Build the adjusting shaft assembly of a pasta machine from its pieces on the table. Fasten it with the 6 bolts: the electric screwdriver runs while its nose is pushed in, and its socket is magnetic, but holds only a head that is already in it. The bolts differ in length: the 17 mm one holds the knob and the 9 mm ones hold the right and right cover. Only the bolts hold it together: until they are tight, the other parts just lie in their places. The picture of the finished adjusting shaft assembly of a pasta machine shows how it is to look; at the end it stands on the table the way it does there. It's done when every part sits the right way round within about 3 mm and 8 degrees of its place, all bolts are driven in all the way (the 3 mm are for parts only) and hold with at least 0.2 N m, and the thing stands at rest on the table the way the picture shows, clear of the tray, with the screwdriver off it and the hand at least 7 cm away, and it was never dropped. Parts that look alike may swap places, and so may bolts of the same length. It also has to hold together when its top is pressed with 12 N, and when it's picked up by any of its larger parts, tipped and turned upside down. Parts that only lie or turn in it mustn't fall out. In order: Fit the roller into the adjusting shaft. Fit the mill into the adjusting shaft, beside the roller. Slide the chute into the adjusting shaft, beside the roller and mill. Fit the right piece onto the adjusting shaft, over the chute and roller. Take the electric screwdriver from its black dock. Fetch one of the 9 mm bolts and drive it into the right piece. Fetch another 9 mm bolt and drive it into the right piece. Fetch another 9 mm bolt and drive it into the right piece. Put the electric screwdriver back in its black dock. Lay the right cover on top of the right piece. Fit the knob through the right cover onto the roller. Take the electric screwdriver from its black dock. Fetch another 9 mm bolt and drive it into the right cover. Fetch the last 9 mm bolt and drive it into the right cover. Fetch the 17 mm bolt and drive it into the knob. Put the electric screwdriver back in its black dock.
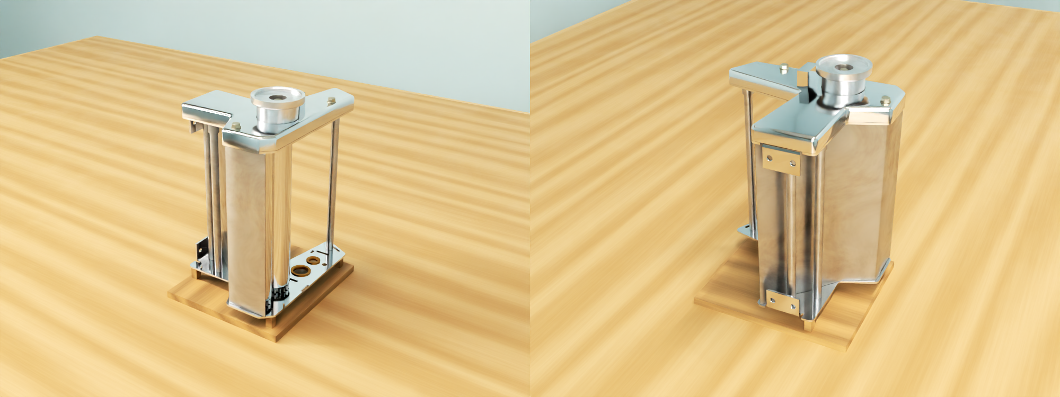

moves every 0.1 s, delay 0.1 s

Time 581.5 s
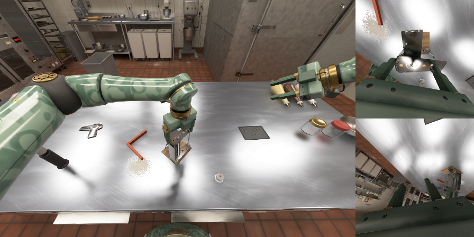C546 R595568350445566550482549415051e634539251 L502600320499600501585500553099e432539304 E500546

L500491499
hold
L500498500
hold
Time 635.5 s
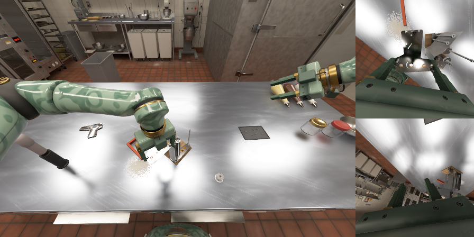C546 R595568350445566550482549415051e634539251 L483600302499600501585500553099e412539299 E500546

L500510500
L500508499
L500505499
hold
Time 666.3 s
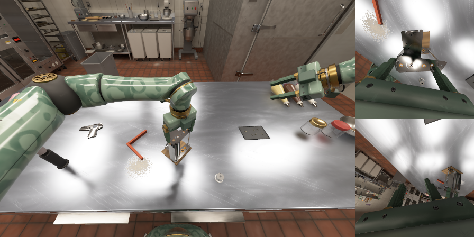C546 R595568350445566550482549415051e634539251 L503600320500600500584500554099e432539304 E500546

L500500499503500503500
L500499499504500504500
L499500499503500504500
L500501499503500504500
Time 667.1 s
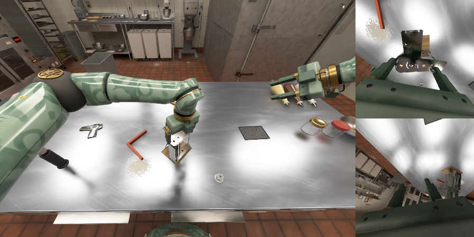C546 R595568350445566550482549415051e634539251 L503601320492599507584503554099e436537304 E500546

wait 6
L500500499501500501500
L500502499502500502500
L501503499502500503500
L501503499
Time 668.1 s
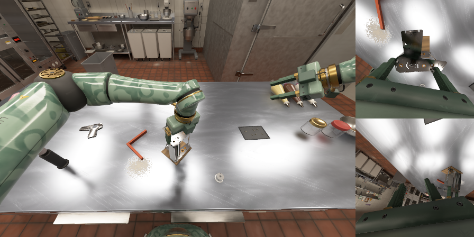C546 R595568350445566550482549415051e634539251 L503602320491599509584503554099e437537304 E500546

L500502499
hold
L500501500
L499501500
L498501500
L498501501
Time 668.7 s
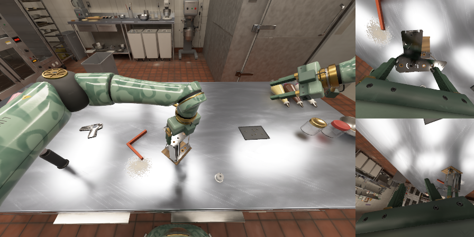C546 R595568350445566550482549415051e634539251 L503603320489599509584504554099e438537304 E500546

hold
hold
L498499501
hold
L499500501500500499500
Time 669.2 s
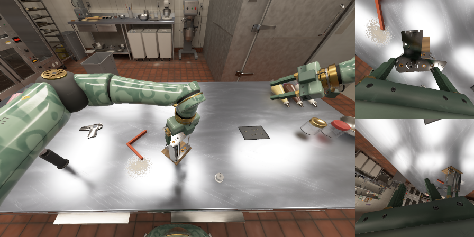C546 R595568350445566550482549415051e634539251 L502603320490599509584504554099e437537304 E500546

L499500501498500497500
L499500501496500494500
L499500501494500493500
L499500500495500494500
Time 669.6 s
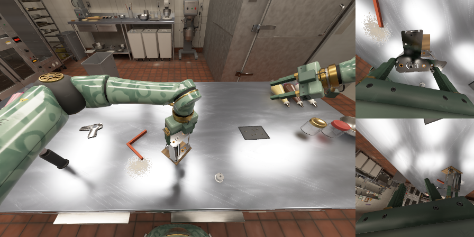C546 R595568350445566550482549415051e634539251 L503603320496600504584501554099e435539304 E500546

L499501500
L500502500
L500502499500501500500
L500502499
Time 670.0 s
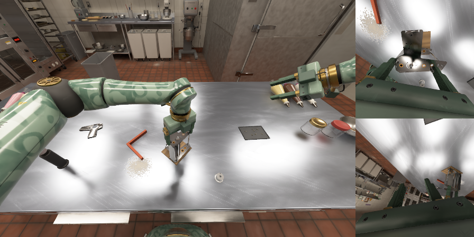C546 R595568350445566550482549415051e634539251 L503604320500600501584500554099e432542304 E500546

L500501499500500500500
hold
hold
hold
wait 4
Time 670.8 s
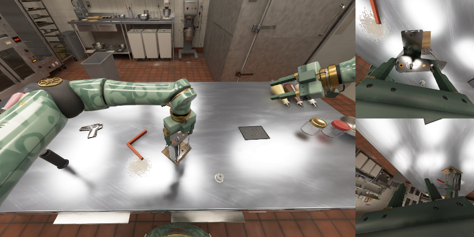C546 R595568350445566550482549415051e634539251 L503605320500600501585500553099e432542304 E500546

hold
hold
hold
hold
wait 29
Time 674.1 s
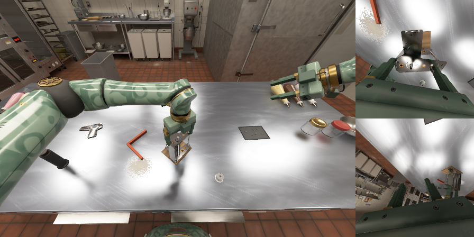C546 R595568350445566550482549415051e634539251 L503605320500600501585500553099e432542304 E500546

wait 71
L500498500
L499496500
L499495500
L500495499
L500496499
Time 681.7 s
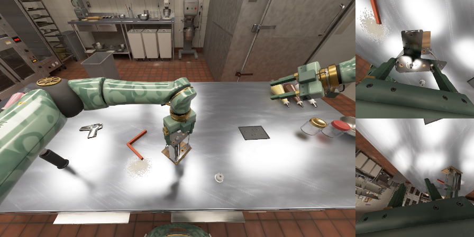C546 R595568350445566550482549415051e634539251 L502604320500600500585500553099e432541304 E500546

L500496499
L500495499
L500494499
L499493500
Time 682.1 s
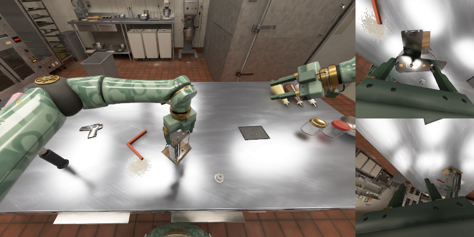C546 R595568350445566550482549415051e634539251 L503602320500600500585500553099e432540304 E500546

L499492500
L500491500
L501491499
L501493499
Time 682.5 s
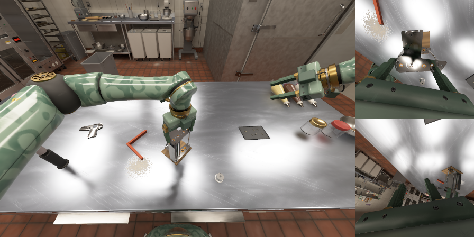C546 R595568350445566550482549415051e634539251 L502599320500600500585500553099e432538304 E500546

hold
hold
hold
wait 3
L494499495
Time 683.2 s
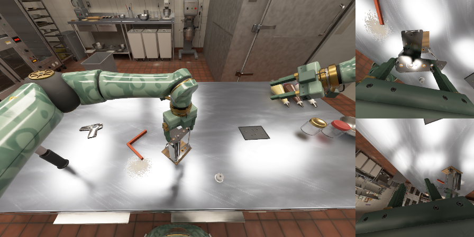C546 R595568350445566550482549415051e634539251 L503598320500600500585500553099e432538304 E500546

L487499488
L480500481
L477500477
L476500476
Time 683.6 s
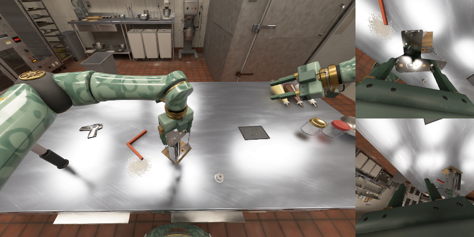C546 R595568350445566550482549415051e634539251 L498598315500600501585499553099e427538303 E500546

L475500475
L476501476
L477502478
L483506484
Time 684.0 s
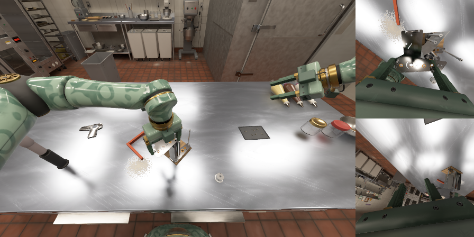C546 R595568350445566550482549415051e634539251 L488598306500600501585499553099e416538301 E500546

L491510492
L497513498
L500513500
L500511500
